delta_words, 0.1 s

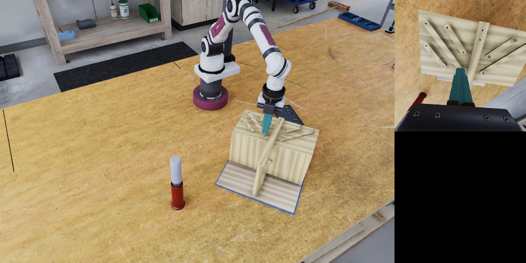R 241 693 780, 0 100 0, 93 0 -37, 0. Camera 880, 1 67 74, 100 -1 0

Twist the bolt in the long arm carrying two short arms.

R right 1 down 2 ccw 11 open 1
